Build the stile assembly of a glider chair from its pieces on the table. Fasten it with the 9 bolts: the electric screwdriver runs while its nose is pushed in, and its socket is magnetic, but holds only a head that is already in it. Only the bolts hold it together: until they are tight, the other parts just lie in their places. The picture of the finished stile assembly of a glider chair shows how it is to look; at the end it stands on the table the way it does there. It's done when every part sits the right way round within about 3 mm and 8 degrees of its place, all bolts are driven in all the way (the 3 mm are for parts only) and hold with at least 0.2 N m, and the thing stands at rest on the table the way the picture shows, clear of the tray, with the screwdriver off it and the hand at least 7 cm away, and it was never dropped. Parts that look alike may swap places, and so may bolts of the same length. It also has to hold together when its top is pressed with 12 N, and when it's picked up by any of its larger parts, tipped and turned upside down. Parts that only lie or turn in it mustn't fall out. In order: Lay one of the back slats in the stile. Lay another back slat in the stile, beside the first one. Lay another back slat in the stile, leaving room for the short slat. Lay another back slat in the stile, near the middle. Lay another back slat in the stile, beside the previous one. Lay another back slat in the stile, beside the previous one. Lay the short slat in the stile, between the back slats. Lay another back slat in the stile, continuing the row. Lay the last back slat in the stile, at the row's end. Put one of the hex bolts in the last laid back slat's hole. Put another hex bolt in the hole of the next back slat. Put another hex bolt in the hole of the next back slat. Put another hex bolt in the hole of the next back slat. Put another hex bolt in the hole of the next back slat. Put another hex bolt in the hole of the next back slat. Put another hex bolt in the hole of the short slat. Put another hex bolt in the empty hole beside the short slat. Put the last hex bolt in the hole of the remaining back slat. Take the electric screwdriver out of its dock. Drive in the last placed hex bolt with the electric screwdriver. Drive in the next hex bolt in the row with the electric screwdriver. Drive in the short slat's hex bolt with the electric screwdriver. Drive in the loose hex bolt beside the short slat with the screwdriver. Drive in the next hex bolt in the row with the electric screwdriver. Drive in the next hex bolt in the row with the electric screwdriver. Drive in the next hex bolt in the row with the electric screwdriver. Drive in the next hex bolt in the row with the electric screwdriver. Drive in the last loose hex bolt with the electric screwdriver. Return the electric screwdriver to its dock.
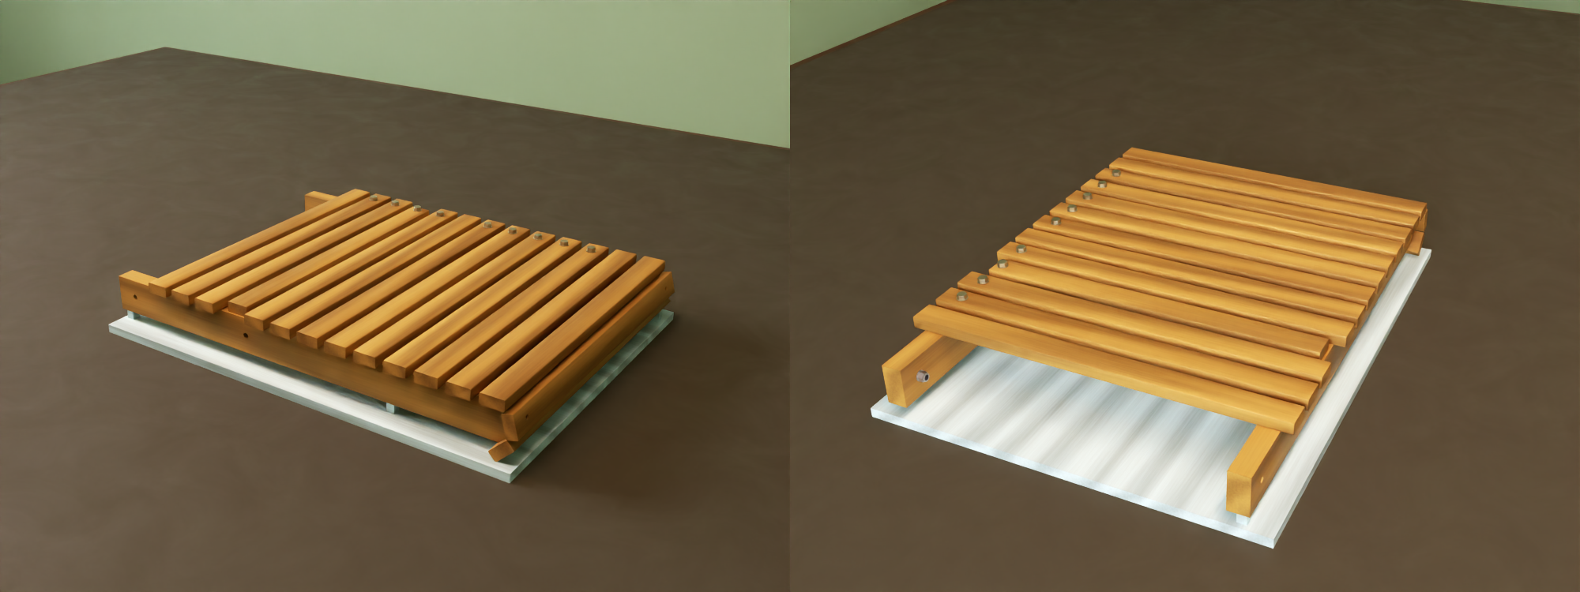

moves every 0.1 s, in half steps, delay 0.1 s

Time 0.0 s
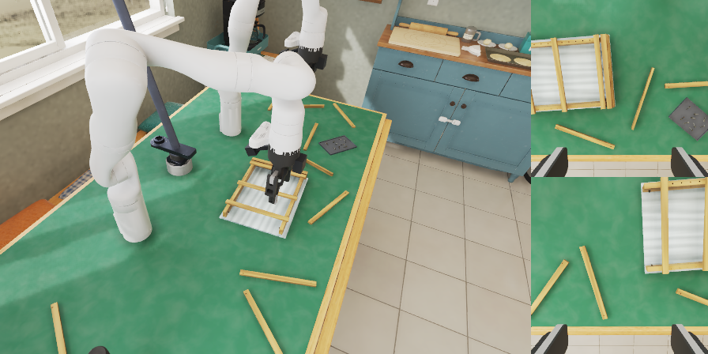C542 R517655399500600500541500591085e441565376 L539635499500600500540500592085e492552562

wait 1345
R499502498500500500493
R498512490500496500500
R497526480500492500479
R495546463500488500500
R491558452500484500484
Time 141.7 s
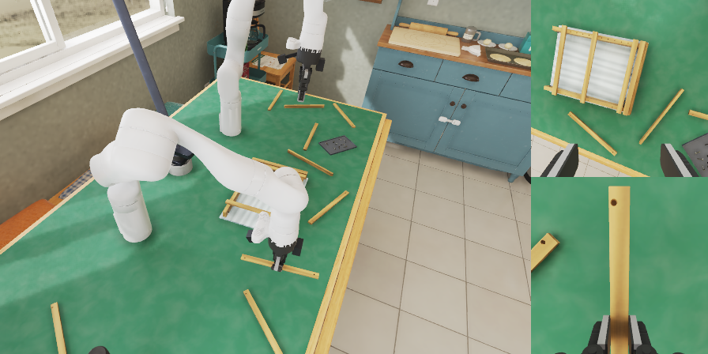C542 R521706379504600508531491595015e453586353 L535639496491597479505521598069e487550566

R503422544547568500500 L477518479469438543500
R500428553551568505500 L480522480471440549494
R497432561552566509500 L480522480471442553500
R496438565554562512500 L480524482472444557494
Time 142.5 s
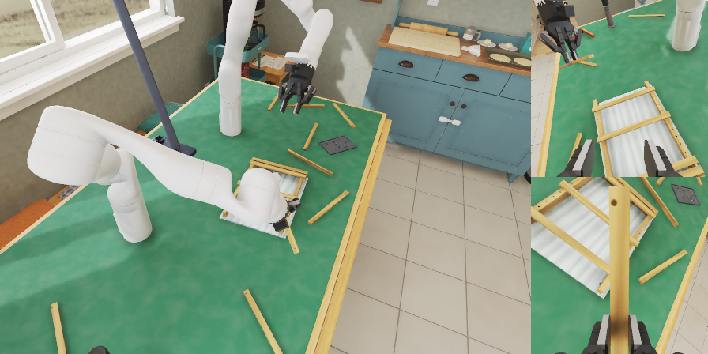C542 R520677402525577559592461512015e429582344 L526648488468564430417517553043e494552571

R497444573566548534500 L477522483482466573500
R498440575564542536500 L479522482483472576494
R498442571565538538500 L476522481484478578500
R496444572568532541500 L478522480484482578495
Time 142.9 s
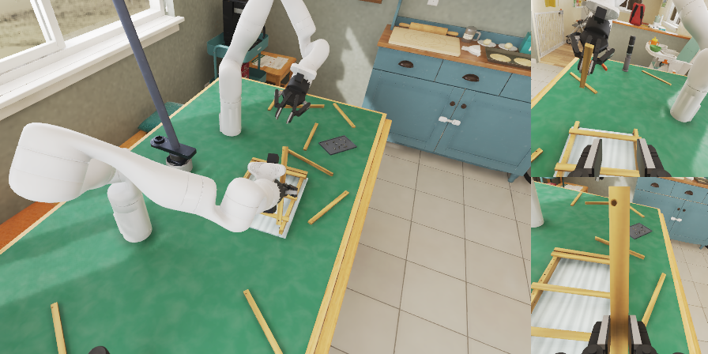C542 R520665417533554578594489468015e424587339 L522653484461535414408475531030e515559574

R497444573569528543500 L478520476485488576500
R496442576568522546500 L479516472488494562500
R495442574568516547500 L482510468492498537500
R500446575563512543500 L486506473497498516500
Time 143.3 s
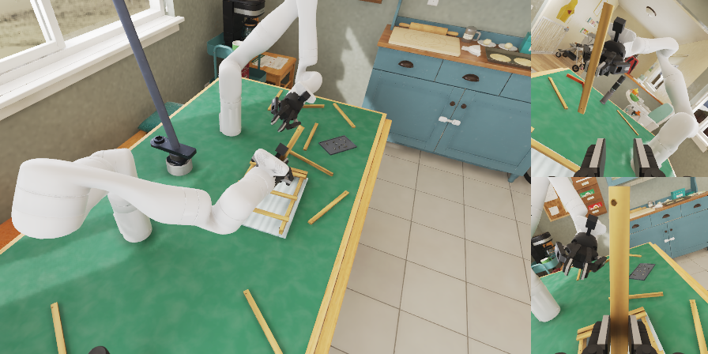C542 R519653433538525589582536455015e425597331 L517657479459505409430434528025e543579576

R507454576553508534500 L493504486
R512468572536504523500e559578481 L497500497500500500503
R514488555517502513500 L502498499500500500503
R509500537 L502500499500500500503
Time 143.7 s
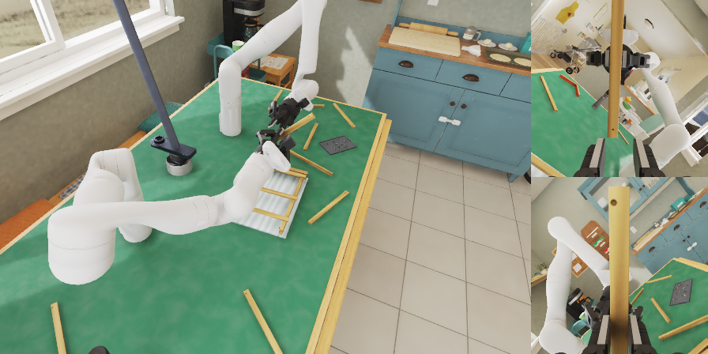C542 R520644448540501592566569470015e435614324 L515658475460500408435429528025e548583574

L500500500500500500496
hold
hold
hold
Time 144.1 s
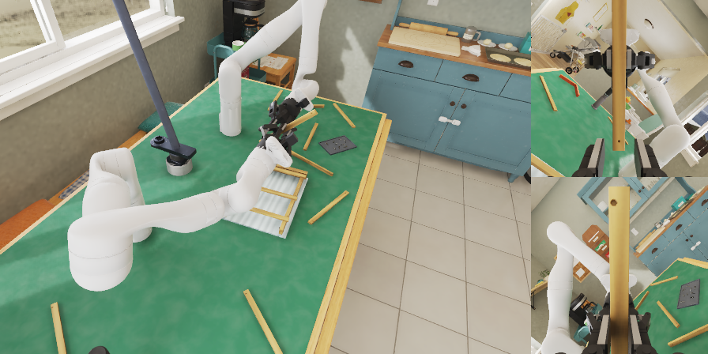C542 R522644453540500591564571472015e439618324 L515658475460500408435429528023e548583574

R501500502
hold
hold
hold
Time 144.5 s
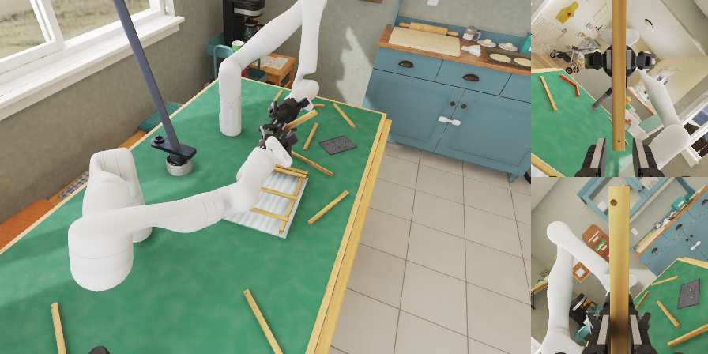C542 R522644453540500591564571472015e439618324 L515658475460500408435429528024e548583574

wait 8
L499500498
L494500483
L485500465
L479500454
L481500454
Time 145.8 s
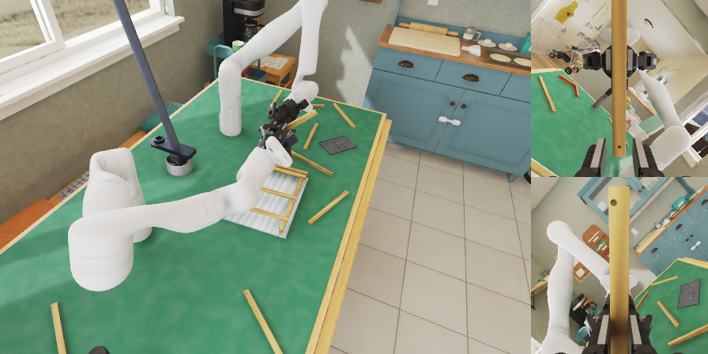C542 R522644453540500591564571472015e439618324 L514658471459500409435429528024e548583571

L486500467497498499500
L491500482
L497502492
L497500497501500502489
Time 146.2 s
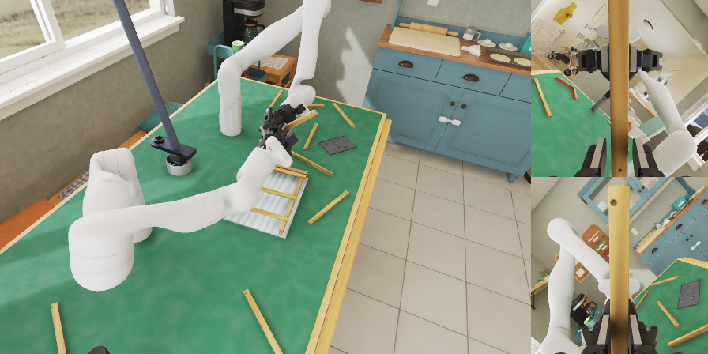C542 R522644453540500591564571472015e439618324 L511658464460499408435430529024e550585565

L500500500
hold
hold
hold
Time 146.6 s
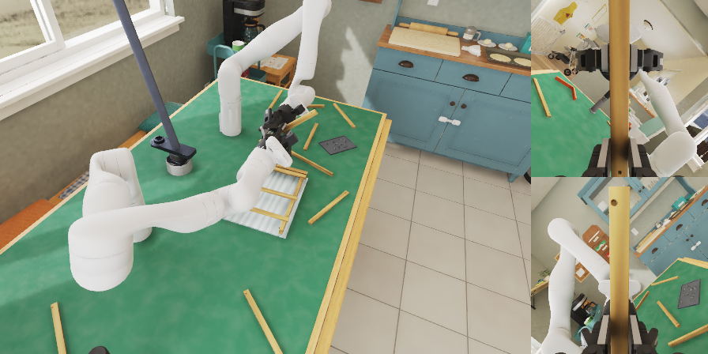C542 R522644453540500592564571472015e439618324 L511658464460499408436429529015e550585565

hold
L500500500499500498497
hold
hold
Le493492488
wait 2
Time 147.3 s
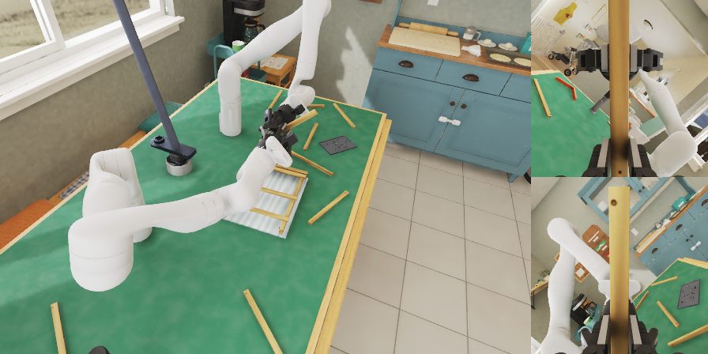C542 R522644453540500591564571472015e439618324 L511658464460499408435430529015e549584564

L500500500500500500500
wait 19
R500500500500500500514
hold
hold
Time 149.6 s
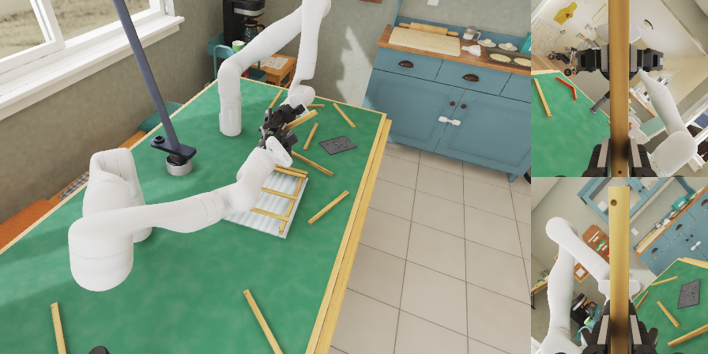C542 R522644453540500591564571472021e439618324 L511658464460499408435430529015e549584563

hold
hold
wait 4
R495500487 L506500511
R486498467 L515500529503500501500
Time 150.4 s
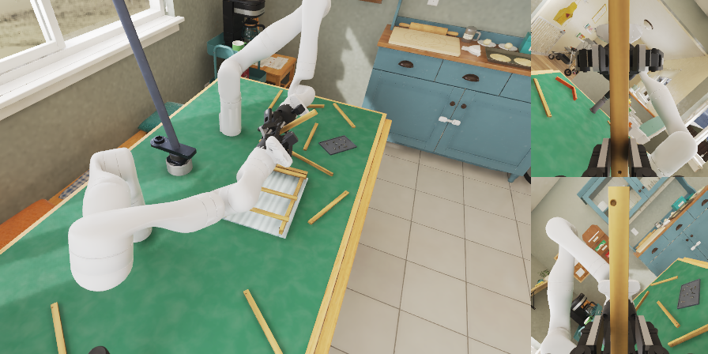C542 R521644453540500592564571472029e439618324 L511658464460499408435430529015e549584563

R484498455500500500500 L510512528515500501500
R483500459 L491528510535500502500
R487504460494498496500 L478536491546500504500e408420459
R492512456482498492500 L476538481549496506500
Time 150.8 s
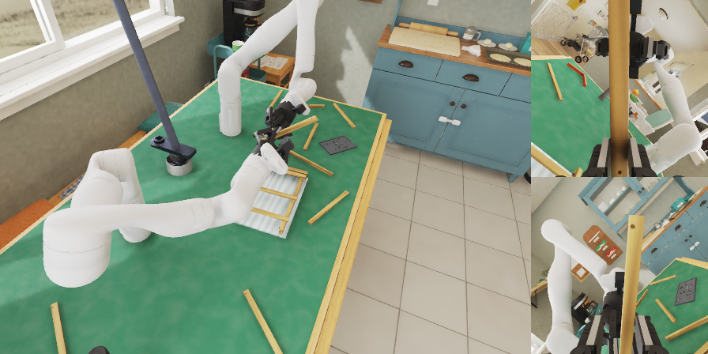C542 R518644445540500591564571472029e432614323 L512660468460510409436426520015e543578565

R495520444467498486500 L477534479546494502500
R494530426453494481500 L478530480541494502500
R492536409442490474500 L481526483539494501500e414454468
R490542402437486474500 L479526484537494501500
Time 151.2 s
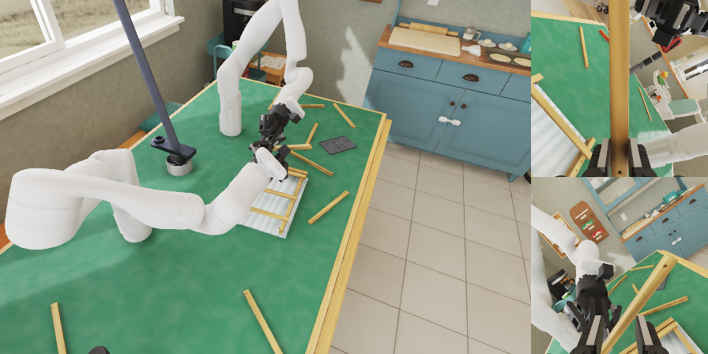C542 R517649431539519590573553457029e422599329 L507669464462540416439421490015e525565557

R488544398433480475500 L481522483534492500500
R489544393433476475500 L482522485532492499500
R491544393434472477500 L483520487529492498500
R491546388436468481500 L485522488527492499500
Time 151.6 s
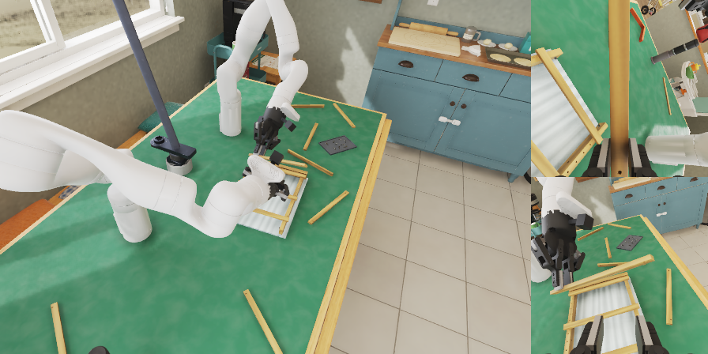C542 R514657409534552578586516452029e416582341 L503673460466558426441426469015e511558552

R492542392437464485500 L487520488525492499500
R492538396440462488500 L487518488523492498500e460492478
R491536405443462491500 L485516488523494498500
R492534407449460493500 L488516490523492498500e458494473
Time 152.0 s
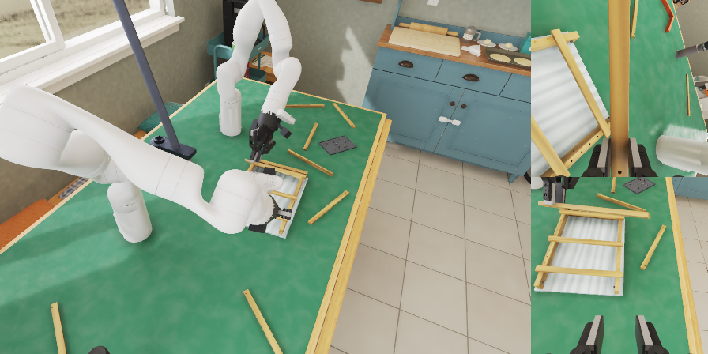C542 R512666387525578558596489474029e418576347 L499678458470570436443433453015e503556548

R493534411449460495500 L488516491523492498500
R491534412451460499500 L488514491520492497500e459496470
R492532414454458502500 L490516491520492497500
R491532412455456506500 L488516490520492497500e460500466
